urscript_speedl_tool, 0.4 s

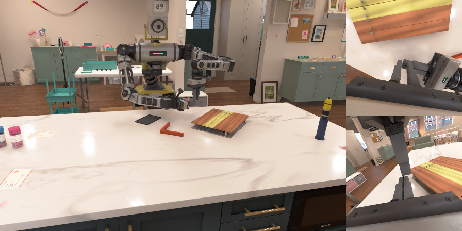R 135 460 1506, 81 15 57, 58 0 -82, 2. L 149 424 1502, 0 100 0, -81 0 -58, 15. Base. Camera 559, 1 34 94, 100 -2 0

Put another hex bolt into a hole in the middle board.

speedl(in_tool([0.000, 0.000, 0.000, 0.00, 0.00, 0.00]), a=5) # right
rq_move(254) # right
speedl(in_tool([-0.008, -0.001, 0.030, 0.00, 0.00, 0.00]), a=5) # left
rq_move(220) # left
set_base([0.000, 0.000, 0.000])
